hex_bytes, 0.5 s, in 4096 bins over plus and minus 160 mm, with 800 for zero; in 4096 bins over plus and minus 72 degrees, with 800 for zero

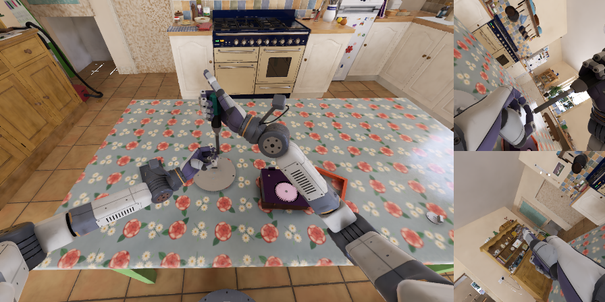R -88 230 373, -97 -14 -19, -16 -18 97, 0, tips 67 94 79, 22 42 73, 5 38 69, -11 35 67, -27 38 68. L -22 439 389, 98 -17 -5, -5 0 -100, 0, tips 19 -41 106, 19 -53 107, 7 -45 63, -10 -43 56, -22 -42 51. Base. Camera 1390, 0 73 68, 100 0 0

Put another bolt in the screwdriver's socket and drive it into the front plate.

800800800800800800FFF80080080080080080080080080080080080080080080081580A810800800800FFF7FB7F37FF800800800800800800800800800800800800800800800
